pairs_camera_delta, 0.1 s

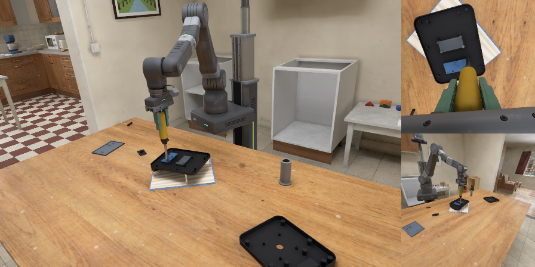R -150 -33 1101, 7 91 40, -55 37 -75, 34. Base. Camera 630, -8 -91 -40

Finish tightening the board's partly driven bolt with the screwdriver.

position x=+0 y=+0 z=+0 rotation rx=-0.1 ry=+0.0 rz=+0.0 grip=-34
